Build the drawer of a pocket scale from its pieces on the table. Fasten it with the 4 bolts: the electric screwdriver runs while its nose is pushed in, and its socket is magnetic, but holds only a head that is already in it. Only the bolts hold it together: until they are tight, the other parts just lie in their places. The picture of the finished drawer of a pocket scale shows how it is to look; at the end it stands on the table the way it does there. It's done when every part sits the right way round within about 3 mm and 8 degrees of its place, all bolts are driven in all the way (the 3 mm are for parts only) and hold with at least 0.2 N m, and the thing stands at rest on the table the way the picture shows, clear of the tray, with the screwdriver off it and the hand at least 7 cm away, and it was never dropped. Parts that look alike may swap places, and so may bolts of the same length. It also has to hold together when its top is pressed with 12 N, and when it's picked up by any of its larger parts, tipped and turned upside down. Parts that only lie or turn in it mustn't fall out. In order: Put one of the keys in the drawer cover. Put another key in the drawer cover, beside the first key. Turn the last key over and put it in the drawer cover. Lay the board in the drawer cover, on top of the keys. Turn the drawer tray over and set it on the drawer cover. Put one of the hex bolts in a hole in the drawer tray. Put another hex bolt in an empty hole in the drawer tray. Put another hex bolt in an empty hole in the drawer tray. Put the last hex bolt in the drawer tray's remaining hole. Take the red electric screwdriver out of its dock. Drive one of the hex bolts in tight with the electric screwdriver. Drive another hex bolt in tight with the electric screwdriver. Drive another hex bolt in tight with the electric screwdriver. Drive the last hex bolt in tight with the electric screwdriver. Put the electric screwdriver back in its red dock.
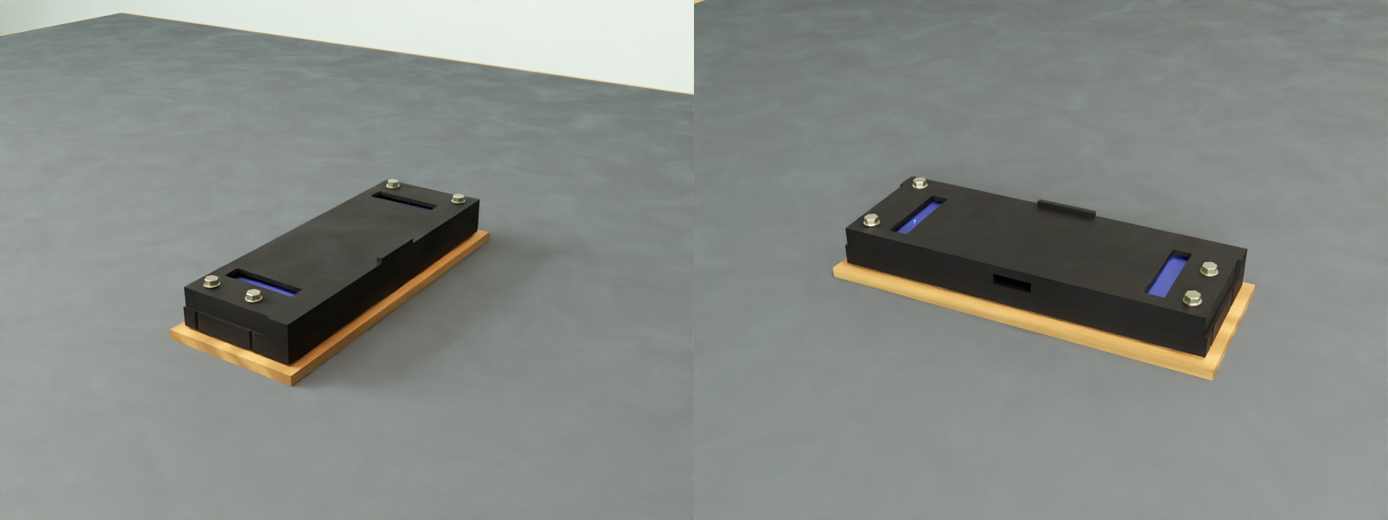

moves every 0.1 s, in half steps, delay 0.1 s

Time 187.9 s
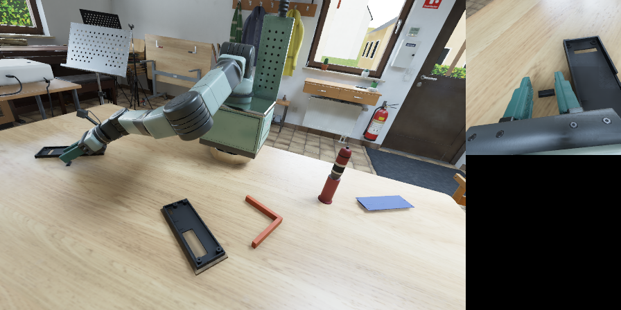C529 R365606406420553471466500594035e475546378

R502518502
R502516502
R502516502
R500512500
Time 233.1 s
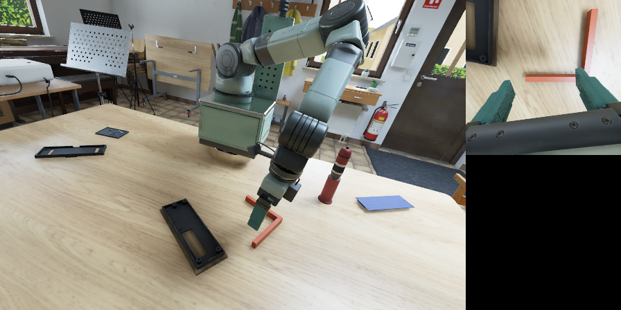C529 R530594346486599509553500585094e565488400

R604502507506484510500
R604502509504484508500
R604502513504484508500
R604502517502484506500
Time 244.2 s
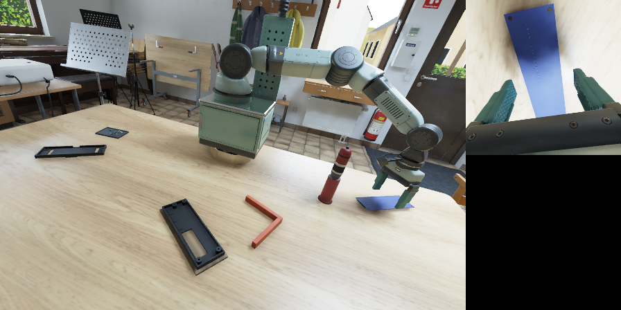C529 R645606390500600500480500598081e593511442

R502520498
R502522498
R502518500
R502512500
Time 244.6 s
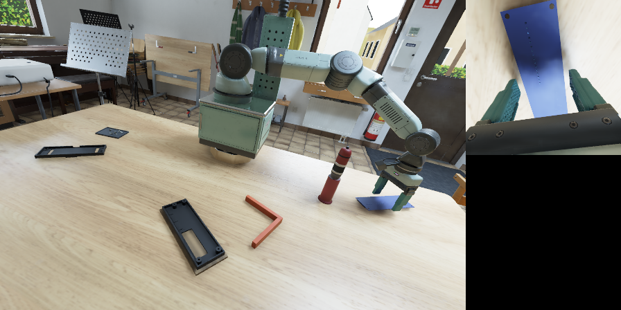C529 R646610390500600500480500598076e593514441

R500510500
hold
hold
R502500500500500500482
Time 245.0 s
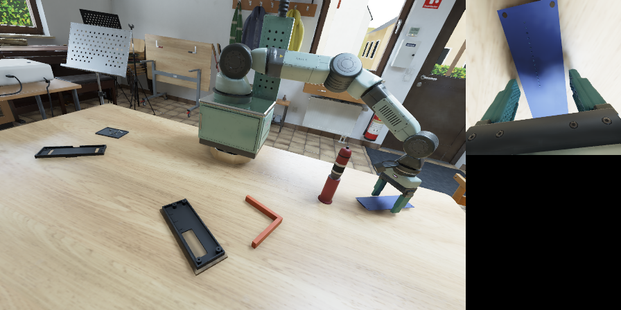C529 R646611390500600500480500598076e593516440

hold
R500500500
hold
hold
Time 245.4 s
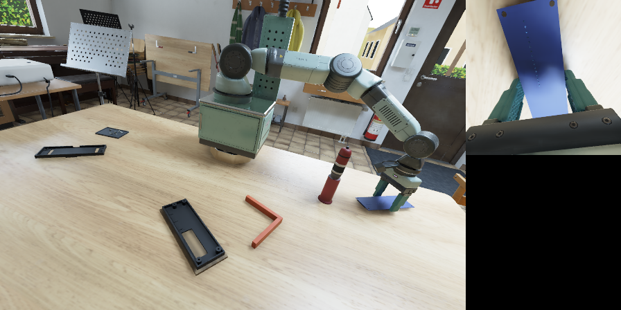C529 R646611390500600500480500598063e593516440

hold
R500498500500500500494
hold
hold
R500500500
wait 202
R500498500
R500492500
R500482500
R500470500500498500500
R494460496500496500500
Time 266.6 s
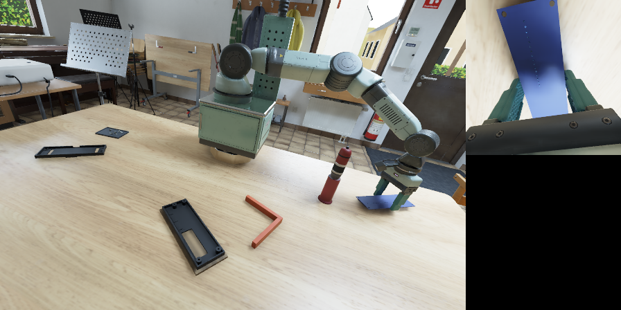C529 R646610390500600500480500598063e593515441

R482456486500490500500
R468460474500482502500
R448468456500474502500
R432478444500466500500e484450470
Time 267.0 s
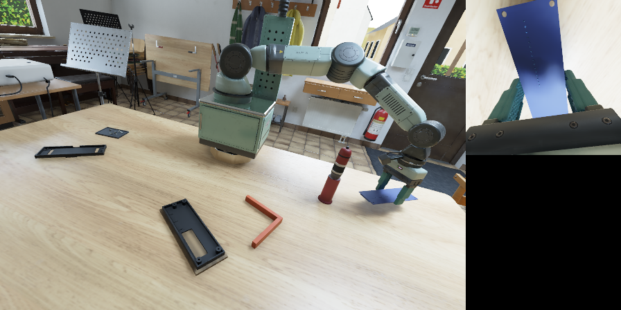C529 R643601387500600500473500596063e593507441

R424486440500462500500
R422488440500462502500
R416488438500460502500
R416488440500462500500
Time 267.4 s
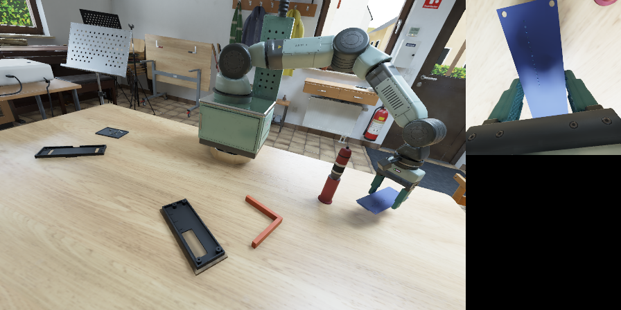C529 R627598375500600500449500586063e589498434

R414490440500464500500
R412492442500466500500
R406496445500466502500
R404498447500466500500e460468444
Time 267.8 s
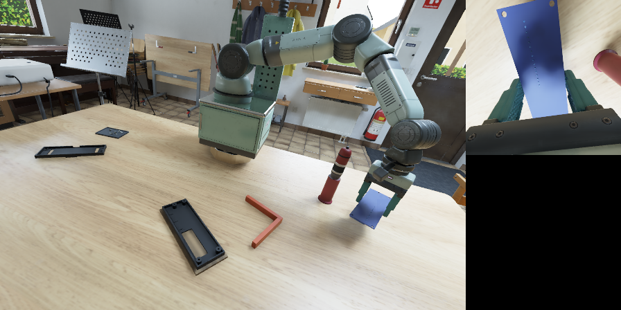C529 R610596363500600500428500570063e583490425

R404500451500466500500
R404498453500468500500
R402498457500468502500
R400498461500470502500
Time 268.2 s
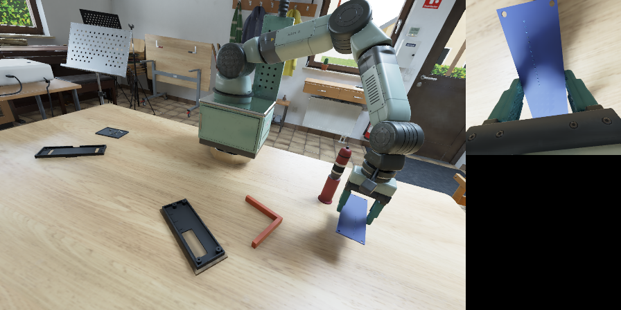C529 R589596353500600500414500550063e575485413

R402498469500470500500
R398498469500470500500
R396496473500468500500
R390498475500468500500
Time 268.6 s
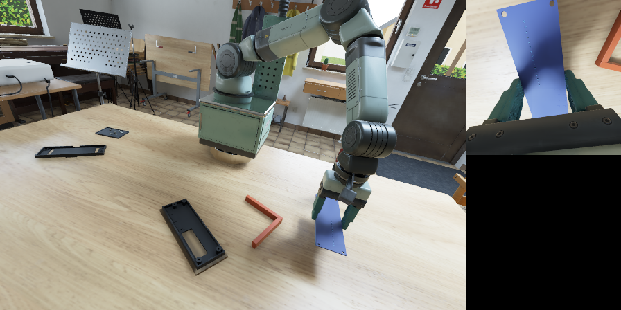C529 R569595345500600500405500530063e564480404

R390498479498468500500
R390500483500468500500e426478456
R396500489500470500500
R392502493500470502500
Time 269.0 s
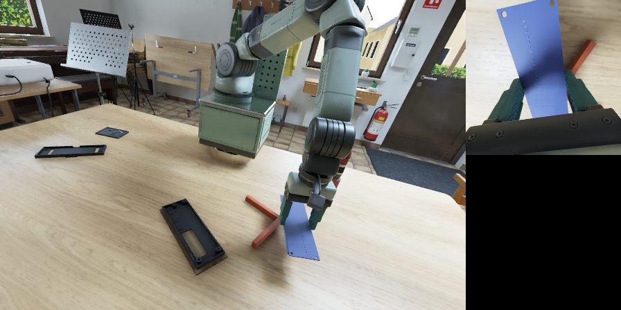C529 R546595341500600500400500507063e550475395

R392504497500468502500e440490472
R392504501500468500500
R388504503500466500500
R390504507500466500500e430494476
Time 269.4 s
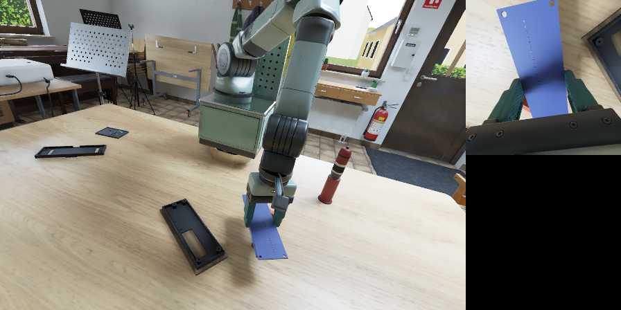C529 R524596340500600500401500485063e536472388

R394506509500466500500
R396506509500466500500
R398508509500466500500e434504482
R408512509500468500500
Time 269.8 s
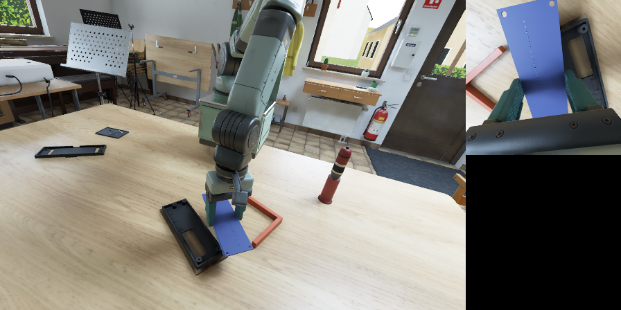C529 R501597342500600500408500461063e520471384

R428520510500472500500
R442522508500478502500
R466524506500488500500
R484522504500496500500
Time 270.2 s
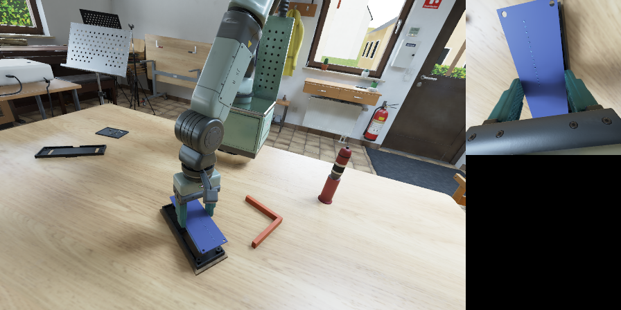C529 R485601344500600500418500443063e508473381

R496518502500498500500
R500512500
hold
hold
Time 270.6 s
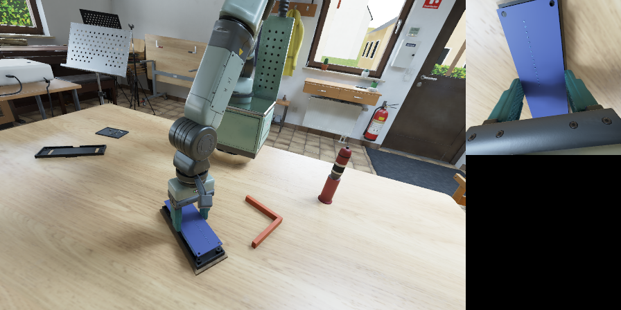C529 R483605345500600500419500441063e506476379

hold
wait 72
R500502500
R500506500
R500512500
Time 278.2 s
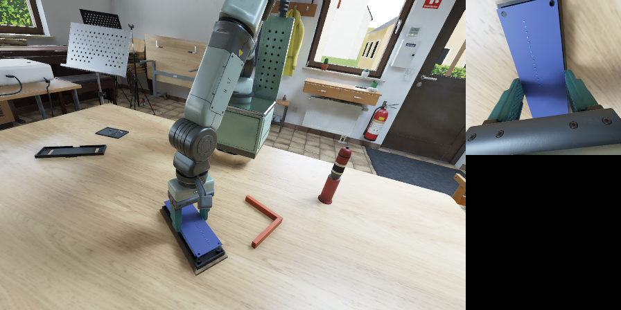C529 R483605344500600500419500441063e506476379

R500514498
R500512498
R502510498498500502500
R502508500
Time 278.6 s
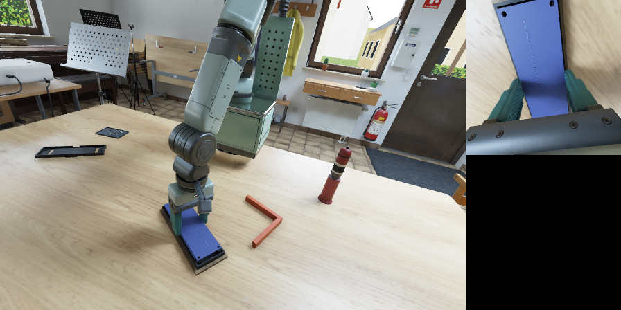C529 R483608344500600500419500441063e505478378

R502504500500500500500
hold
hold
R500500500
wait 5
R500502500500500500514
R500502500500500500511
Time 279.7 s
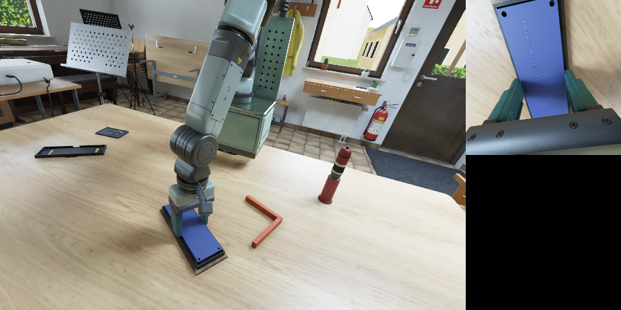C529 R483609344500600500419500441063e506479378

hold
hold
hold
hold
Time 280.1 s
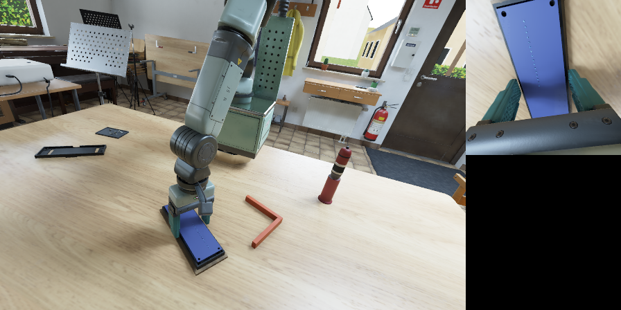C529 R484609344500600500419500441074e505479378

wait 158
R500498500
R500492500
R500484500
R500472502
R498462504500502500520
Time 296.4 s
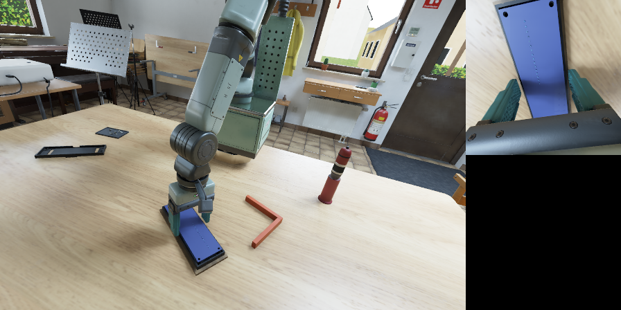C529 R483607344500600500419500441074e506478378

R488456512498508498500
R474458522496514498500
R456466536492524496500
R444478548490530494500
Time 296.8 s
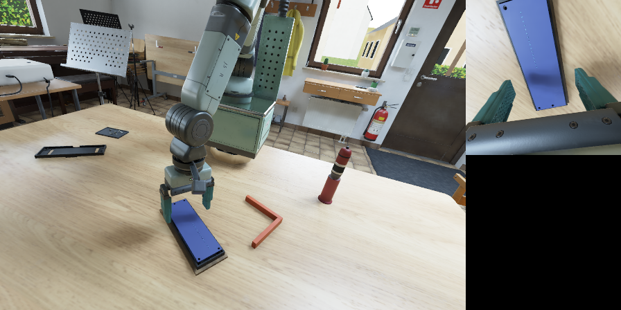C529 R480598347501600497415499447094e504470383

R432486556490536494500
R428490560490538496500
R428494560488540496500
R430496558488538496500
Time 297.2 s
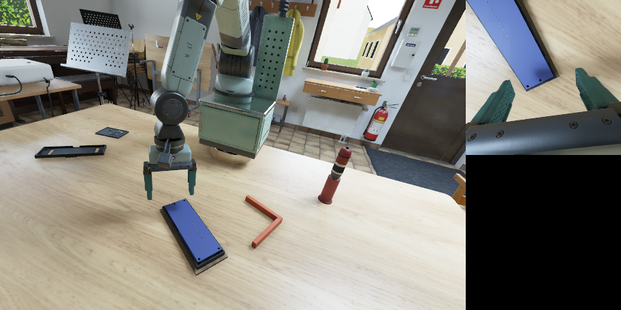C529 R466595359502599489404499471094e488463390

R428496558488538496500
R426496560488538498500
R428498560488536500500
R430500558488536500500
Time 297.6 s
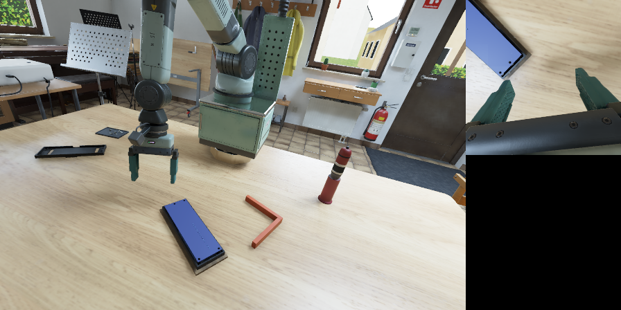C529 R451594371500598480400499498094e462459405

R428502558488538500500e385522621
R424504558486538502500
R424504558486538502500
R422502562486540504500
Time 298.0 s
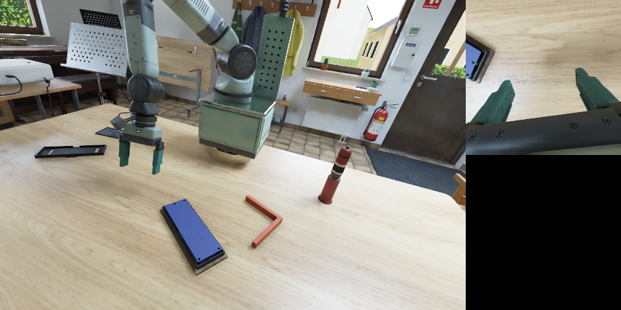C529 R436595383492596472403499525094e438463429

R420504564488540504500
R420508564488538506500
R420510564488538506500
R418512566488540508500
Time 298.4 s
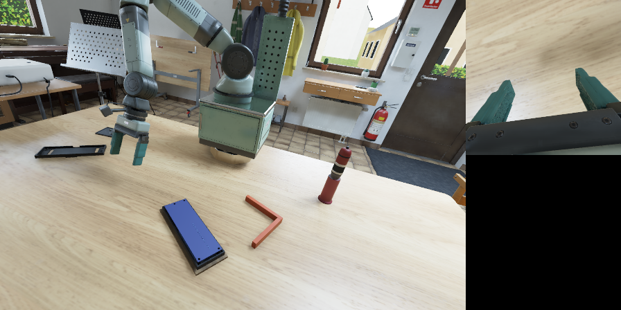C529 R420596397480592467414500551094e426470453

R420512564490540508500
R426512560490538508500
R424514562492538510500
R424518564492540510500
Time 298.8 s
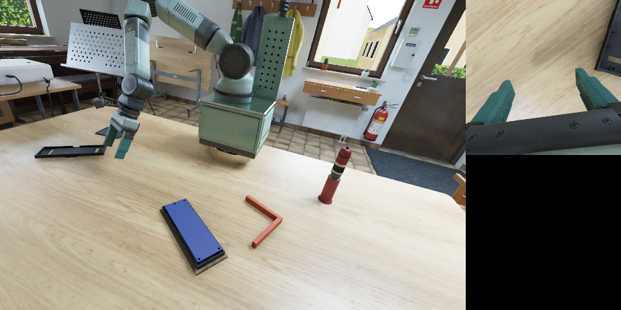C529 R404598410466589468432500573094e422478472

R420520568492540510500
R420518568492538512500
R428518562494534512500
R440518554496532510500
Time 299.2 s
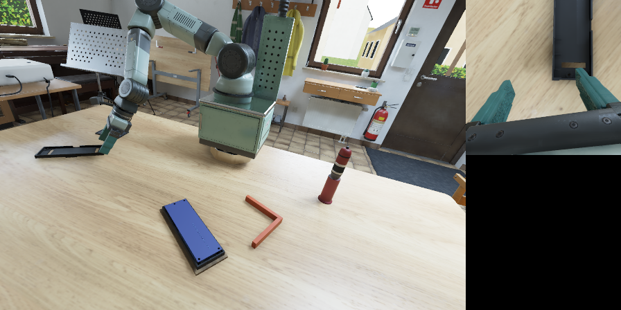C529 R387602424451584475455500589094e421487486

R456516540498524506500
R470512528498516504500
R486506514
R496502504500502502500
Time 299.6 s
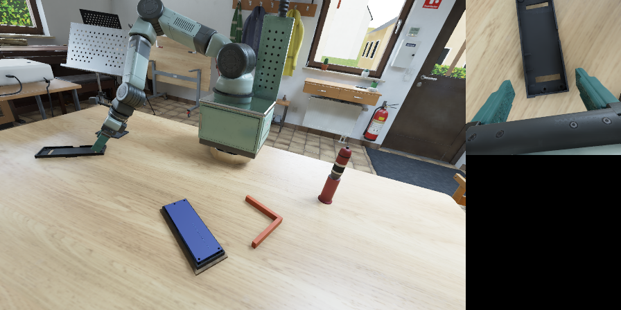C529 R379605432445581481469500595094e421492491

hold
hold
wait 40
R500502500500500500487
R500506500
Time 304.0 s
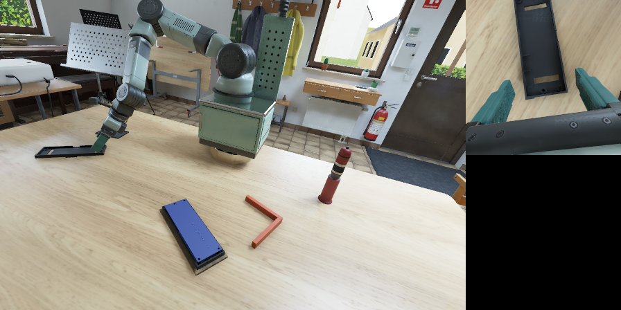C529 R379605432444581482469500595094e421493491

R500512500
R500516500
R500520500
R500520500
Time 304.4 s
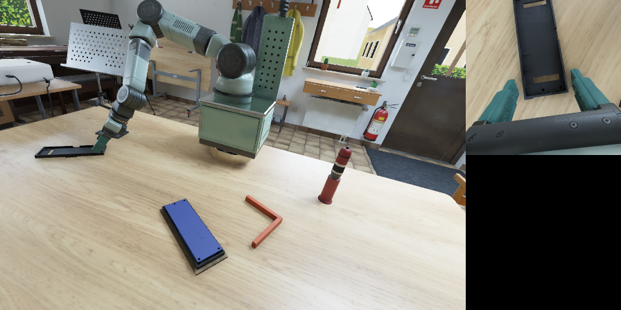C529 R379607432444581482469500595081e420495491

R502518498
R500512500
R500508500
hold
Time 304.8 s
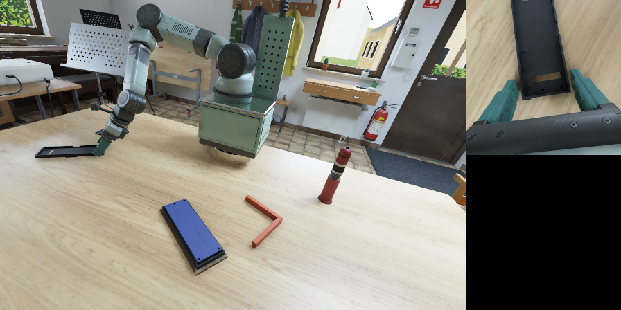C529 R379611432444581482469500595081e419499491

R500502500
R500500500500500500488
hold
hold
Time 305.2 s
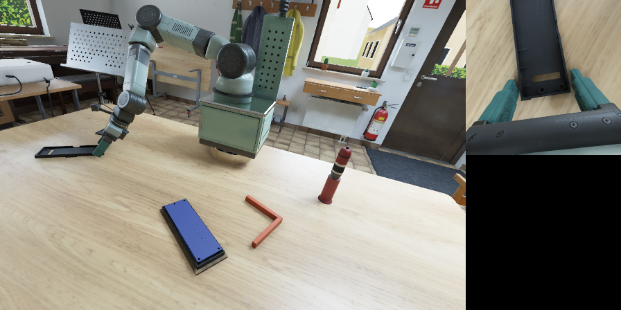C529 R379611432444581482469500595077e419499491

hold
hold
R500500500500500500496
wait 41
R500496500
R502486498
R506470492500504498500
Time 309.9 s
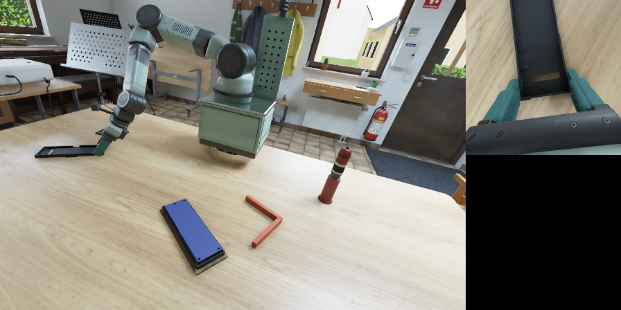C529 R379611432444581482469500595072e419499491

R512454484502508496500
R518438474502512494500e510434462
R526426464502514492500
R532422456502518488500
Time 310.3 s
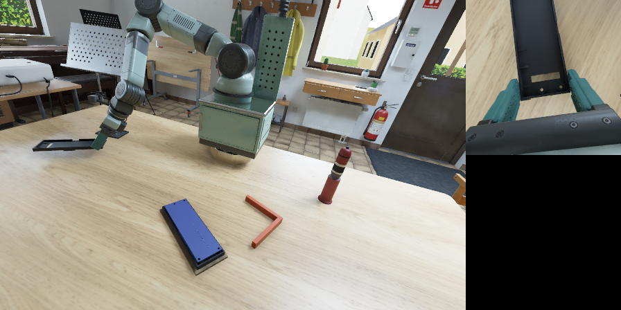C529 R382601428446583486475500597072e421489486

R538422450504522486500e526414430
R542426448504524484500
R542432446502524482500
R544434440500526480500
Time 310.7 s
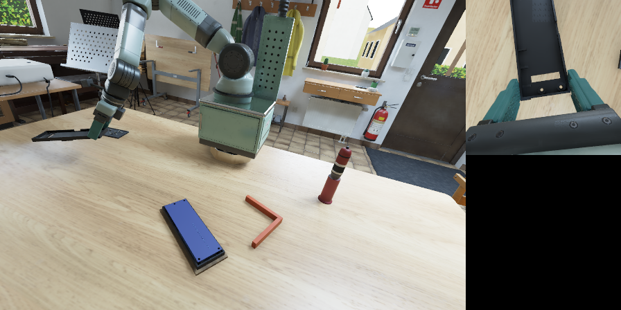C529 R390585418453588496491500600072e425472473

R546436438500526478500e528456454
R550440436498528476500
R552444436498528474500
R554448432496528470500e502496478
